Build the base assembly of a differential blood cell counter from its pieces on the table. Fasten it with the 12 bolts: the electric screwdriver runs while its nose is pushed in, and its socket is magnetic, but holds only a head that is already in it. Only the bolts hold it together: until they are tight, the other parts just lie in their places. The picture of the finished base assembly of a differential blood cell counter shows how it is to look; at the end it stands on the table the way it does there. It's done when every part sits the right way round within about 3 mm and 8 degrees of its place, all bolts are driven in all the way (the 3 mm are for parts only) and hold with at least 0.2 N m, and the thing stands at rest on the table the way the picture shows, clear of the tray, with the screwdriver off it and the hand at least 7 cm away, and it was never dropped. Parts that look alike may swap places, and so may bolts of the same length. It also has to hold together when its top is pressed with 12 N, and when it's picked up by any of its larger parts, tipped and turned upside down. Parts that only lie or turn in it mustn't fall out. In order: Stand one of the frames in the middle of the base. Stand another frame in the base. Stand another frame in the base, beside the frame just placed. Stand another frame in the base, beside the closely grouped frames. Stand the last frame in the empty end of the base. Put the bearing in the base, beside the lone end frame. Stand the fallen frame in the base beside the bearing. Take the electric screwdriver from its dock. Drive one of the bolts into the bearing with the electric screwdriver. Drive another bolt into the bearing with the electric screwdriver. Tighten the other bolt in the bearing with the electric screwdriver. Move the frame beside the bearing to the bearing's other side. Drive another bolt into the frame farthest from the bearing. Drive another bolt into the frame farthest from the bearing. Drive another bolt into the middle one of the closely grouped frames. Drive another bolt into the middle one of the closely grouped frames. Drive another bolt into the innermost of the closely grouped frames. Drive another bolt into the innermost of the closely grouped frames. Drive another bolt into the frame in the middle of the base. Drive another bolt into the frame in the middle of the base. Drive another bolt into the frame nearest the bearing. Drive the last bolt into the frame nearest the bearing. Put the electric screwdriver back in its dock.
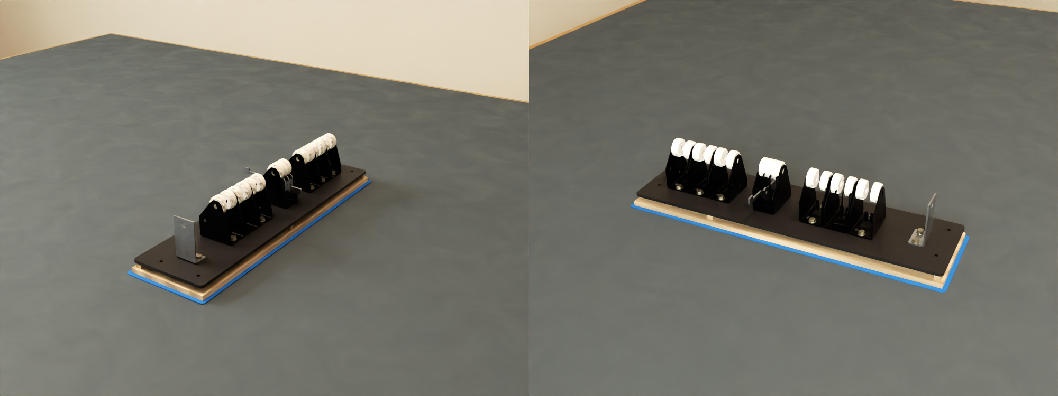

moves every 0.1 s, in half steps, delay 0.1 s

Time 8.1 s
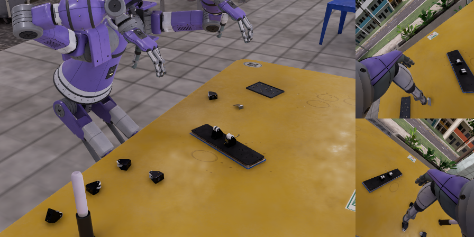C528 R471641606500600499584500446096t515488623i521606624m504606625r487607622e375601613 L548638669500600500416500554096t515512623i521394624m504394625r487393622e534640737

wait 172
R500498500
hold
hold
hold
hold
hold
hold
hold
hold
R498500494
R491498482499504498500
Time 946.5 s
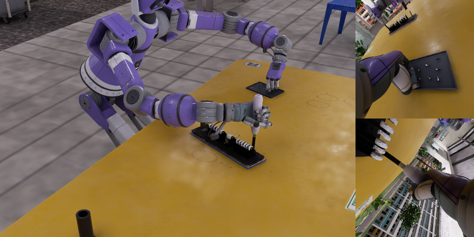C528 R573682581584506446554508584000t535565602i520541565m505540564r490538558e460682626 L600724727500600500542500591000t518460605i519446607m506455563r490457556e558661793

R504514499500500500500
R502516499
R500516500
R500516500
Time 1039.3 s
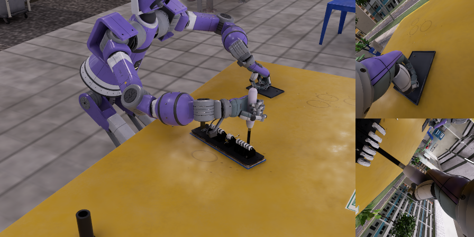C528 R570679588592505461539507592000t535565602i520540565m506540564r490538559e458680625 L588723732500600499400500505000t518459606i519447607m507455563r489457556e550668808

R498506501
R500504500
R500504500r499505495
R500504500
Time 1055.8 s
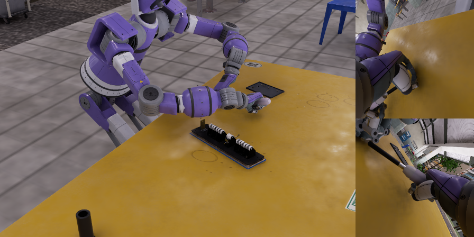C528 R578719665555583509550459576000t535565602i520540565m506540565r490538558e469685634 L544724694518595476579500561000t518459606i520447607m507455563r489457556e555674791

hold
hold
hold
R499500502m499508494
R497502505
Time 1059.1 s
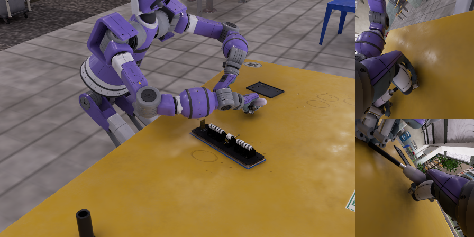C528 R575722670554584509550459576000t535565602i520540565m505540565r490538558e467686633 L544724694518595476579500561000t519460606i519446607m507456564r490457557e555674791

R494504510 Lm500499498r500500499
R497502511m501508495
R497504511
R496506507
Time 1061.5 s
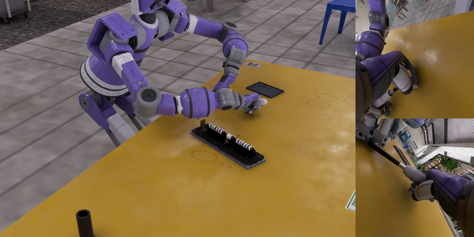C528 R576721669554583509550459576000t535565602i520540565m506539564r490537558e467686633 L544724694518595476579500561000t518460606i519447608m507455563r490457556e555674791

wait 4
L501504498t499497498i501503498
Lt500499500i500501500
Lt500501500i500499500
Lt500502500i500498500
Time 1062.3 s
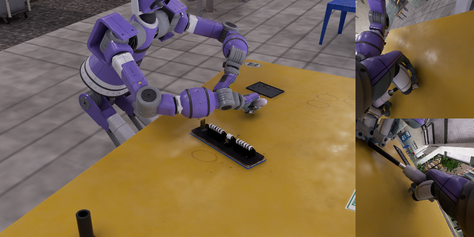C528 R576721669554583509550459576000t535565602i520540565m506540565r490538558e467686633 L544724694518595476579501561000t518460606i519447607m507455563r490457556e555674791

Lt500503500i500497500
Li499496501
L500502500t499505501i499495502
Lt499505501i499495502
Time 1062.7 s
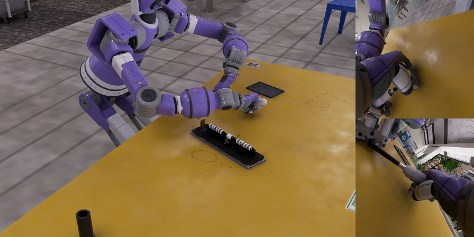C528 R576721669554583509550459576000t535565602i520540565m506540565r490538558e467686633 L544724694518595476579500561000t518463606i519444607m507455563r490457556e555674791

Ri501507494 Li499495502
Rm499508494 Lt500503501
Li499496501
hold
hold
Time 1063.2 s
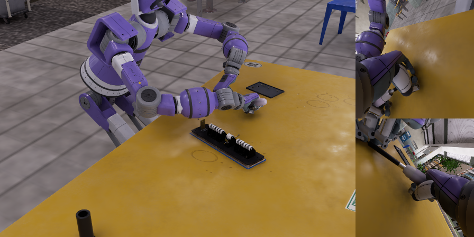C528 R576721669554583509550459576000t535565602i521540565m505540565r490538559e467686633 L544724694518595476579500561003t518466606i518440607m507455563r490457556e555674791

Lm499502512r500503510
Lt500498499i500502500m500502511r500503509
Rm500508494 Lt500495498i501504499m500501505r500501504
Ri500506493 Lm500500497r500500497
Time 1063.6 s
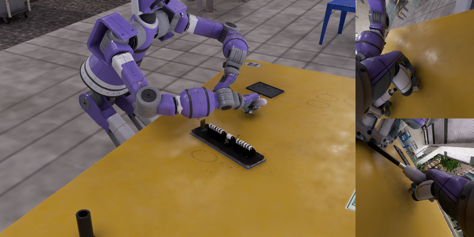C528 R576721669555583509550459576000t535565602i521540565m505540565r490538559e467686633 L544724693518595476579500561000t518464605i518441607m507457572r490460564e555674791

Lm500500497r500500497
Rm501508494r499506495 Lt499503502i499498502m500500502r500500504
R503496497 Li499497502m500501504
R512492490
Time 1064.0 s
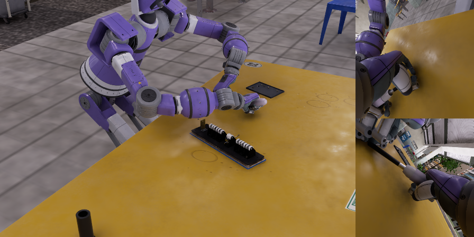C528 R576721669555583509550459576000t535565602i520540565m506540565r490538558e467686633 L544724694518595476579500561000t517464606i519443607m506458572r490460566e555674791

R521486480 Lt500502501i499496502m500500502
R529482469 Lm500499501
R533478462
R534476459i501506493 Li499497502m500499501
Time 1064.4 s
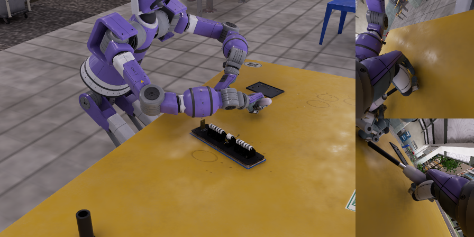C528 R581718663554583509550459576000t535565602i520540565m506540565r490538558e472684635 L544724694518595476579500561000t517465606i518441607m507457573r490460566e555674791

R532478464
R525482472 Li499497502
R518488483 Lt501502501
R508494492m499508494
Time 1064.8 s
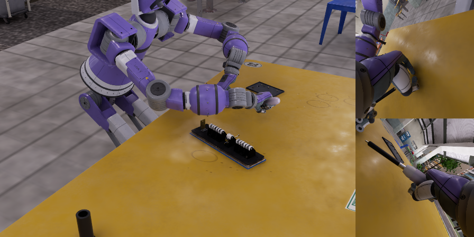C528 R587715657554583509550459576000t535565602i520540565m506540565r490538558e478681638 L544724694518595476579500561001t517465606i518441607m507457574r490460566e555674791

Rr500506495 Li499496503
hold
hold
hold
hold
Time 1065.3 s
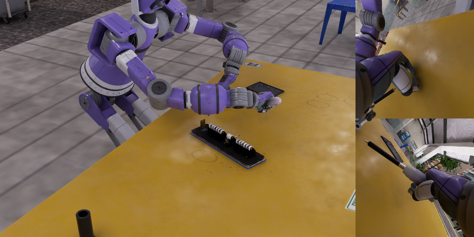C528 R587714657555583509550459576000t535565602i520540565m505539565r490538558e478681638 L544724694518595476579500561002t518466606i518441608m507457574r490460566e555674791

hold
Rm500508494 Lt500501500
hold
hold
Lt500499500
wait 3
Rm501508494
hold
hold
Rr499506496
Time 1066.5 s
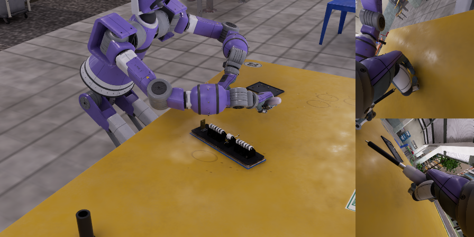C528 R587714657555583509550459576000t535565602i520540565m506539565r490538558e478681638 L544724694518595476579500561001t518465606i518441608m507457574r490460566e555674791

hold
hold
Rm499508495
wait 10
Rm501508494
Rr500506495
hold
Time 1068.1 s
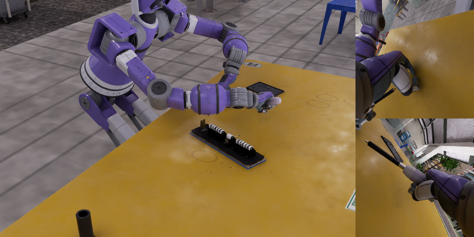C528 R587714657555583509550459576000t535565602i520540565m506540565r490538559e478681638 L544724694518595476579500561001t518465606i518441608m507457574r490460566e555674791

hold
hold
Rr499506495
Rm499508494
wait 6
Ri500507493
hold
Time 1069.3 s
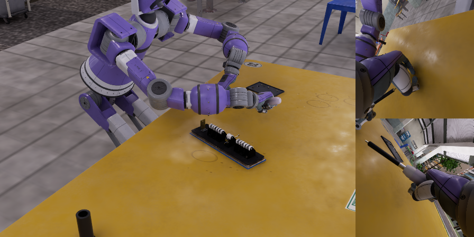C528 R587714657555583509550459576000t535565602i520540565m505539565r490538558e478681638 L544724694518595476579500561001t518465606i518441608m507457574r490460566e555674791

hold
hold
hold
Rm501508494
hold
Li499496503
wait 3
Ri501506493m500508494
Rr500506496
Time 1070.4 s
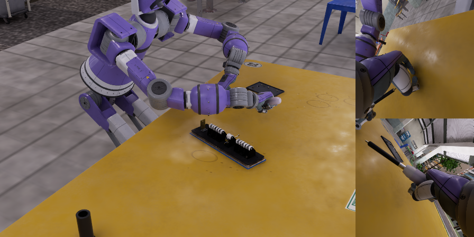C528 R587714657555583509550459576000t535565602i520540565m506539565r490537558e478681638 L544724694518595476579500561001t518465606i518441608m507457574r490460566e555674791

hold
hold
Rm499508494
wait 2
R499498498
R503490495 L499494502
R507478488 L500480506500496500500
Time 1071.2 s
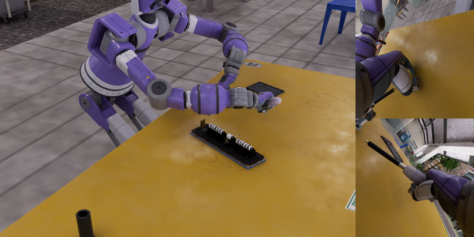C528 R587714657554583509550459576000t535565602i520540565m505539565r490538558e478681638 L544723694518595476579500561002t518465606i518440609m507457574r490460566e555674791

R503462472495502495500 L511474516499480502500
R492454455486502487500m500508495 L529482529498458507500i501502498
R480450435478502481500r499506495 L542492538496440509500i501503498
R473450425475502478500 L549496540496432509500i501503498
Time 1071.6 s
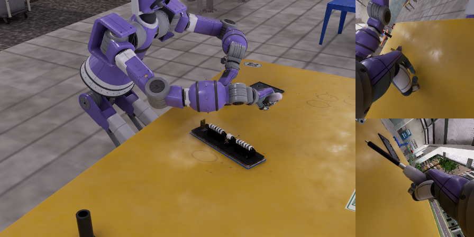C528 R586705648561579501548462579000t535565602i520540565m505540565r490538558e475677633 L549720699520596480561504579002t518465606i518439609m507457574r490460566e553671800

R468452422474502474500 L551496540494430510500i500502499
R465452420474502474500 L551496540494430510500
R465454420472502475500 L551496540494430510500e479484545
R468454422473502476500 L551496540497430511500
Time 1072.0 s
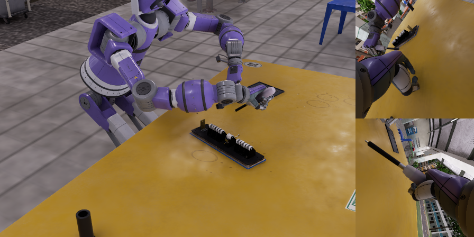C528 R580695631575565486543470585000t535565602i520540565m505540565r490538558e464677626 L560719708522597487515510598001t518465606i518440608m507457574r490460566e548668811

R467454420474502474500 L553498541497430511500
R467450420474502474500m501508494 L553498541497430511500
R468454422475504476500 L551498540494430510500
R470452421472504475500 L553498541494428510500
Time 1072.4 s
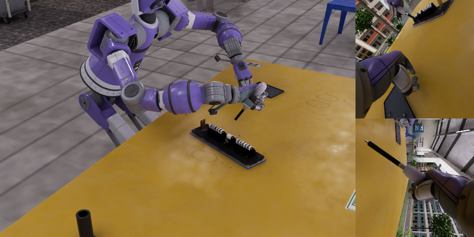C528 R573683612585544472539480590000t535565602i520540565m506540565r490538558e455677622 L572718718518598495459512591001t518465606i518441608m507457574r490460566e545668816

R469454419472502475500 L553498541496428509500
R470456421474502474500 L551496542496430509500
R469456419474504474500 L551496542496430509500
R470458421473504476500 L553496541497430511500e507504488
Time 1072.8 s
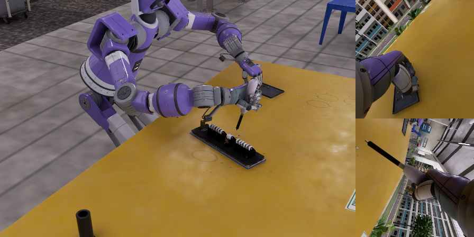C528 R567675597591524465538490592000t535565602i520540565m506540565r490538558e451678622 L581718725513599499424510564001t518465606i518441608m507457574r490460566e544669817

R472462423473502476500m499508494 L553498541497430511500
R474474430477502477500 L553498541496430509500
R481498447483502484500 L551498542496430509500
R490524472492502492500 L548496539496434509500
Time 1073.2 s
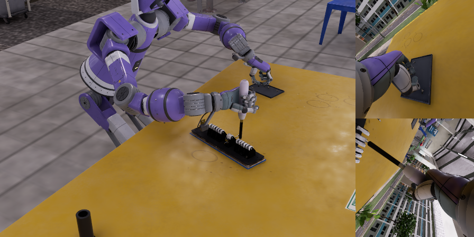C528 R562669583592503462538499592000t535565602i520540565m505539565r490538558e452677622 L592717734505600500402505520001t518465606i518441608m507457574r490460566e546671813

R497540490 L540502531498448509500
R499540498 L526508520500466506500e511504480
R500526500 L513508511501482502500
R500512500 L504504505500492500500
